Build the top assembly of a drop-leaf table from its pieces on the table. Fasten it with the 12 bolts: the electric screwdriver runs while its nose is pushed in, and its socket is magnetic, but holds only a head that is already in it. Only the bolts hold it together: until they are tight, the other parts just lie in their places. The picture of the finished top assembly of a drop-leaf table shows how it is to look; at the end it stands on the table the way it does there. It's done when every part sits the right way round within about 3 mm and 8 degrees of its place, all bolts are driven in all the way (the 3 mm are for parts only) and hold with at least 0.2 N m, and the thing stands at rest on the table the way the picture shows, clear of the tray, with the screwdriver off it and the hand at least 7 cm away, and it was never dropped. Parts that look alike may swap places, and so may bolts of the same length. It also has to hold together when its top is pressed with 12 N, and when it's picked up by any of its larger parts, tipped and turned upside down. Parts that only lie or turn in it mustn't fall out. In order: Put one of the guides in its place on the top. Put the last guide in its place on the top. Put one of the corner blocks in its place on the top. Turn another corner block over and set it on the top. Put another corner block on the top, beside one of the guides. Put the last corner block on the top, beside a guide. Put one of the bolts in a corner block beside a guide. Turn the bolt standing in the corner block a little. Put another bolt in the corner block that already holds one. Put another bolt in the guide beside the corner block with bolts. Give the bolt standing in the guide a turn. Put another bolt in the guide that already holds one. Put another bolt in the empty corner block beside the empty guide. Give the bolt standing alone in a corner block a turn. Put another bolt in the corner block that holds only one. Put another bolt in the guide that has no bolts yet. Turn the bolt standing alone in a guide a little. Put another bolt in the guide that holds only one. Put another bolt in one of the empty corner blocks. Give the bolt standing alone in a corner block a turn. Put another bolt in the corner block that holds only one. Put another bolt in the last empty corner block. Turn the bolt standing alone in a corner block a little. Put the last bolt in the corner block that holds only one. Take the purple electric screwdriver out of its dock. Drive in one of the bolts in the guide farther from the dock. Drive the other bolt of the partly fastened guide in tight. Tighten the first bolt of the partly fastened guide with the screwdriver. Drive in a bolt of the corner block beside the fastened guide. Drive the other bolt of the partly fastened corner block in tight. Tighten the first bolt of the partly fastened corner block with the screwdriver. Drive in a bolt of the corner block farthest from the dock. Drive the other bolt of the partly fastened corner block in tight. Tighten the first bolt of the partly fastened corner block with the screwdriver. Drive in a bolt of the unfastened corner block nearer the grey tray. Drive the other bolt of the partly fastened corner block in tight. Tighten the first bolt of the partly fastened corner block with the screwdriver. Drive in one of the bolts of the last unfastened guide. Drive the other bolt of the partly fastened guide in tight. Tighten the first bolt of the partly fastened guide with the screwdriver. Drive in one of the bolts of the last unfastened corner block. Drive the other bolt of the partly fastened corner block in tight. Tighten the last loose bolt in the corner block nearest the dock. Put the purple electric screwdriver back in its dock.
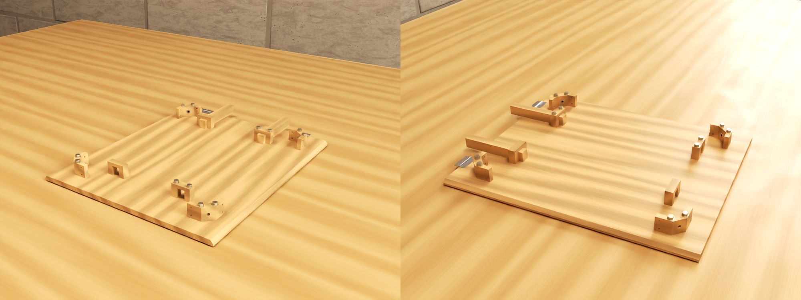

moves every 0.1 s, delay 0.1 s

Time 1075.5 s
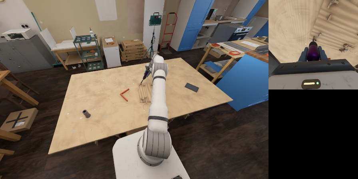C547 R535666460463593497546515413035e541585373 E481548

R506488500500502498500
R514488500499504495500
R526490499499506491500
R536493499499508487500
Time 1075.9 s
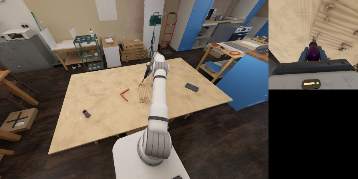C547 R538662460467594497544513411035e541583373 E481548

R541493499499510484500
R541493499499510484500
R539494499500510484500
R535495499501509486500
